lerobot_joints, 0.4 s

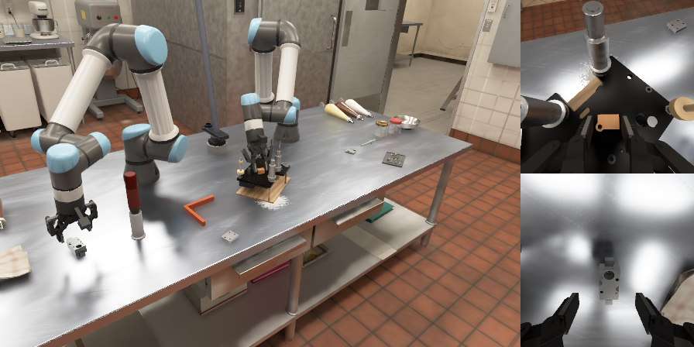R joints -56 15 116 126 99 -64, 412 -768 74, -18 -2 -98, 15 -99 -1, 75. L joints 46 19 122 168 104 -153, 409 -49 100, 49 -14 -86, -28 -96 1, 39. Camera 1461 -911 775, -68 56 -46, 62 79 4
{"right_j1.pos": -55.9, "right_j2.pos": 15.1, "right_j3.pos": 115.6, "right_j4.pos": 126.2, "right_j5.pos": 99.1, "right_j6.pos": -64.1, "right_grip.pos": 88, "left_j1.pos": 46.1, "left_j2.pos": 18.9, "left_j3.pos": 122.1, "left_j4.pos": 168.4, "left_j5.pos": 104.4, "left_j6.pos": -153.4, "left_grip.pos": 46}

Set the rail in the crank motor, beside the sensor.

{"right_j1.pos": -56.3, "right_j2.pos": 15.7, "right_j3.pos": 116.5, "right_j4.pos": 128.0, "right_j5.pos": 98.9, "right_j6.pos": -64.6, "right_grip.pos": 59, "left_j1.pos": 46.0, "left_j2.pos": 18.9, "left_j3.pos": 122.1, "left_j4.pos": 168.3, "left_j5.pos": 104.4, "left_j6.pos": -153.4, "left_grip.pos": 45}
